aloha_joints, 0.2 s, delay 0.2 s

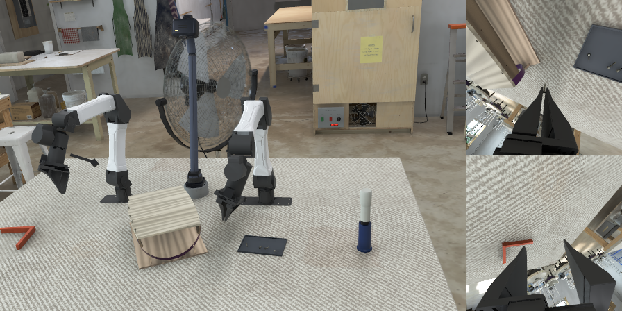R joints -21 -14 106 56 86 36, 351 -375 186, 51 -13 -85, 74 58 35, 69. L joints 4 8 99 53 69 0, 403 215 121, 30 -38 -87, 19 92 -34, 6. Camera 1657 535 852, -91 -20 -37, -18 98 -8
[0.068, 0.132, 1.727, 0.922, 1.203, 0.000, 0.08, -0.372, -0.247, 1.857, 0.984, 1.510, 0.628, 0.92]

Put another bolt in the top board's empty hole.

[0.269, -0.052, 1.870, 0.688, 1.164, -0.306, 0.04, -0.372, -0.247, 1.857, 0.984, 1.510, 0.628, 0.92]
